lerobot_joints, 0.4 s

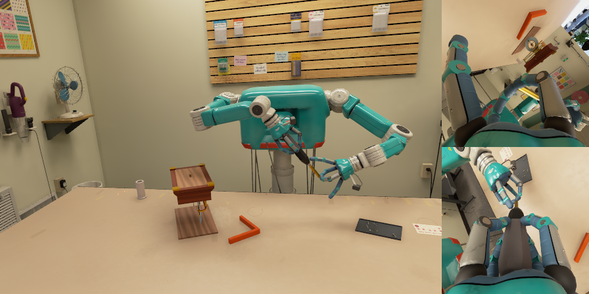R joints 82 32 -58 89 -81 67 -24, 463 49 296, -3 61 -79, 6 -79 -61, 25, tips 0 -19 122, 20 0 122, 0 19 123, -18 0 122. L joints 38 51 -40 94 -60 57 21, 462 141 171, 1 -91 -42, 100 1 0, 0, tips 0 5 111, 88 0 115, 0 -6 110, -87 0 115. Torso joints 451. Base. Camera 1654 -11 643, -95 -19 -27, -17 98 -7
{"right_j1.pos": 81.5, "right_j2.pos": 32.0, "right_j3.pos": -58.2, "right_j4.pos": 89.2, "right_j5.pos": -80.8, "right_j6.pos": 67.3, "right_j7.pos": -24.2, "right_grip.pos": 20, "right_thumb_x.pos": 0.0, "right_thumb_y.pos": -19.3, "right_thumb_z.pos": 122.3, "right_index_x.pos": 19.5, "right_index_y.pos": 0.0, "right_index_z.pos": 122.3, "right_middle_x.pos": 0.0, "right_middle_y.pos": 19.0, "right_middle_z.pos": 123.1, "right_ring_x.pos": -18.0, "right_ring_y.pos": 0.0, "right_ring_z.pos": 122.4, "left_j1.pos": 38.0, "left_j2.pos": 51.2, "left_j3.pos": -40.4, "left_j4.pos": 94.0, "left_j5.pos": -59.5, "left_j6.pos": 56.6, "left_j7.pos": 20.5, "left_grip.pos": 0, "left_thumb_x.pos": 0.0, "left_thumb_y.pos": 5.4, "left_thumb_z.pos": 110.8, "left_index_x.pos": 87.6, "left_index_y.pos": 0.0, "left_index_z.pos": 114.6, "left_middle_x.pos": 0.0, "left_middle_y.pos": -6.2, "left_middle_z.pos": 110.3, "left_ring_x.pos": -87.4, "left_ring_y.pos": 0.0, "left_ring_z.pos": 114.8, "t1.pos": 451.2, "forward.pos": 0.0, "left.pos": 0.0, "turn_left.pos": 0.0}

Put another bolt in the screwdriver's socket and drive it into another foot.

{"right_j1.pos": 81.0, "right_j2.pos": 31.5, "right_j3.pos": -57.6, "right_j4.pos": 89.1, "right_j5.pos": -81.7, "right_j6.pos": 68.1, "right_j7.pos": -43.0, "right_grip.pos": 8, "right_thumb_x.pos": 1.0, "right_thumb_y.pos": 5.7, "right_thumb_z.pos": 107.3, "right_index_x.pos": -14.4, "right_index_y.pos": -3.0, "right_index_z.pos": 98.4, "right_middle_x.pos": 6.0, "right_middle_y.pos": -15.1, "right_middle_z.pos": 99.1, "right_ring_x.pos": 10.1, "right_ring_y.pos": -3.0, "right_ring_z.pos": 103.4, "left_j1.pos": 38.1, "left_j2.pos": 51.2, "left_j3.pos": -40.4, "left_j4.pos": 94.1, "left_j5.pos": -59.5, "left_j6.pos": 56.6, "left_j7.pos": 20.6, "left_grip.pos": 0, "left_thumb_x.pos": 0.0, "left_thumb_y.pos": 4.1, "left_thumb_z.pos": 109.6, "left_index_x.pos": 87.6, "left_index_y.pos": 0.0, "left_index_z.pos": 114.6, "left_middle_x.pos": 0.0, "left_middle_y.pos": -4.2, "left_middle_z.pos": 109.4, "left_ring_x.pos": -87.5, "left_ring_y.pos": 0.0, "left_ring_z.pos": 114.8, "t1.pos": 451.2, "forward.pos": 0.0, "left.pos": 0.0, "turn_left.pos": 0.0}
